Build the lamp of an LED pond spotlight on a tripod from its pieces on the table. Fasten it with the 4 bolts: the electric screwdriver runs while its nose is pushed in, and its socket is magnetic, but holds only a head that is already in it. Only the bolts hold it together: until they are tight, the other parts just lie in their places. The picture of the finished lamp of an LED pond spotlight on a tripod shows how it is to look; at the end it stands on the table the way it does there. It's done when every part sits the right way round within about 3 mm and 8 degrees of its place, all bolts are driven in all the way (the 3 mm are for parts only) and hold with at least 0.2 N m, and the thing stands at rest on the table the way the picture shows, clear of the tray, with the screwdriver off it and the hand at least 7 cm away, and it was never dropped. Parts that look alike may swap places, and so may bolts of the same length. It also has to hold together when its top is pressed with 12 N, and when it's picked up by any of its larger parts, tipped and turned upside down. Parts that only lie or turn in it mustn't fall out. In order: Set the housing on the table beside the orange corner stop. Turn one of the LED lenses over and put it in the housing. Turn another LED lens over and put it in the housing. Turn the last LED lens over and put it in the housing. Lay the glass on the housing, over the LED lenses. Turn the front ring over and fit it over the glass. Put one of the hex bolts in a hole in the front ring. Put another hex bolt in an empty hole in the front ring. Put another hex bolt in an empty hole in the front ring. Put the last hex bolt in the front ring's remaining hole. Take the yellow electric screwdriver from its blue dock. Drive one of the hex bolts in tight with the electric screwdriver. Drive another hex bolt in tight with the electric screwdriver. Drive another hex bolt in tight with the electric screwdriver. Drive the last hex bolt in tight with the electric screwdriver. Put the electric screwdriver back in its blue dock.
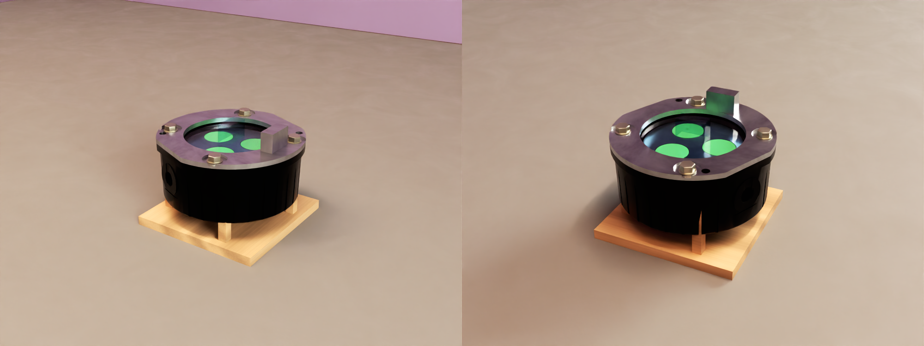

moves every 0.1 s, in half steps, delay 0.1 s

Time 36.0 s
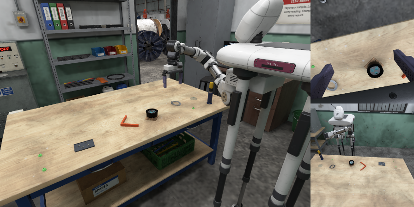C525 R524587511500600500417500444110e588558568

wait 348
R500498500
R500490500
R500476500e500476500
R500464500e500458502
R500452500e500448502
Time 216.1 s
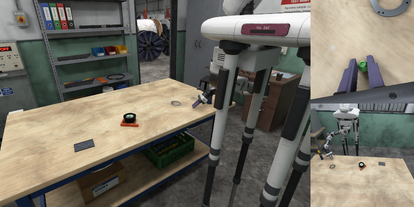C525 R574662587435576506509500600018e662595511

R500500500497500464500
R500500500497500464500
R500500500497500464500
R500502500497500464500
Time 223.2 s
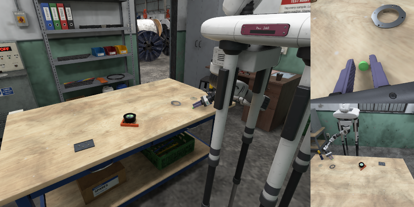C525 R575662587414550509510500600027e658614499

R500506500
hold
hold
R500500500498500500473
hold
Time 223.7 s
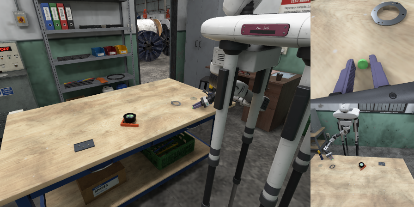C525 R575663587414550509510500600027e658614499

hold
hold
hold
hold
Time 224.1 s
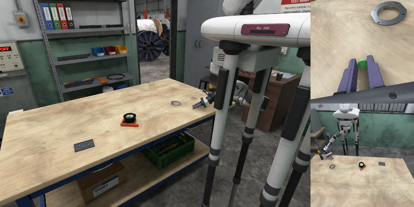C525 R575663587414550508510500600018e658614500

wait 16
R500496498
R500488498
R498472498500500498500
R490454498500500496500
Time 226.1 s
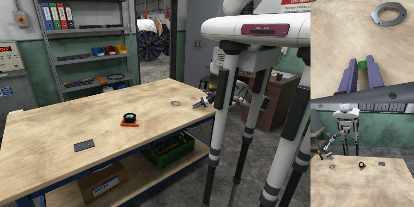C525 R575662587414550508510500600018e658614499

R470442489500500486500
R449436478499500474500
R435444470497500468500e520400557
R427456468497500464500
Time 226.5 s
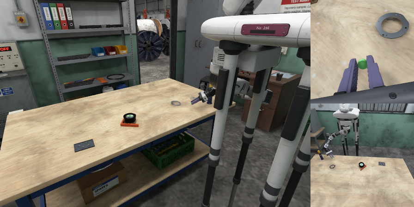C525 R569650584420559508510500599018e663602503

R425468468497500464500
R427474468495500464500e465392597
R427478470495500464500
R425478470497500462500
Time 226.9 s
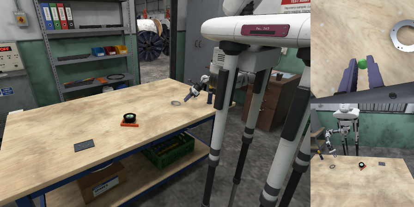C525 R551642577441581506510500600018e657572527

R425482468497500462500e409420599
R425486468497500462500
R427490468497502462500
R427490468495502462500
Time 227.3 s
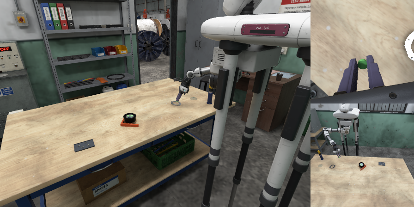C525 R537638571463593504509500600018e642560543

R431492470495508466500
R437494474497516470500
R445496476497522472500
R449496476495526474500
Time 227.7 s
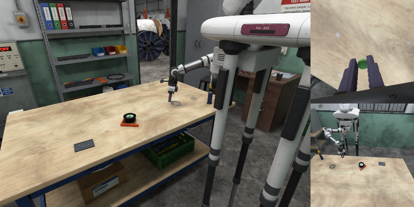C525 R520637564491600502518500598018e608550559

R447498476495530480500
R445498476495532484500
R441498474496534492500
R437498474498536498500
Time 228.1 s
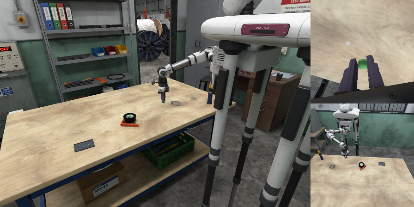C525 R508636559506600498540500592018e589549562

R435498474500538500500
R433500472500538500500
R433502470500536502500
R435502472500536502500
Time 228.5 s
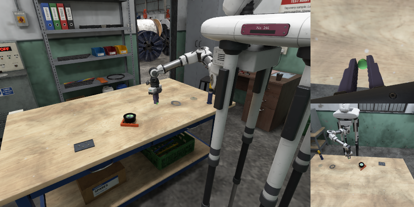C525 R494636553506600496564500577018e575550562

R435502472500538500500
R433504472500538500500
R433504472500538500500
R433506472500538500500
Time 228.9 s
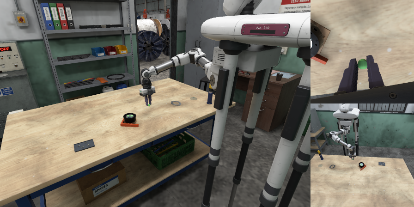C525 R480637547504600494583500556018e561552560

R433506470502536502500
R435508470502536502500
R435510472500538500500
R433514472500538500500
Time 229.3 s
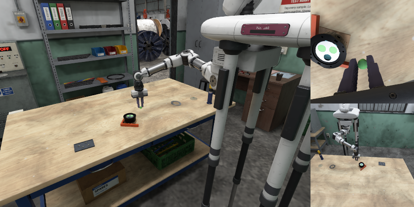C525 R467638541502600494594500534018e551554557

R433520472500538502500
R437524474500536502500
R451528478500528500500
R466530485500518500500
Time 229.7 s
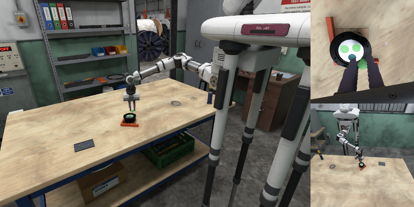C525 R451643535501600493600500504018e536559549

R482526493500510502500
R494516500
hold
hold
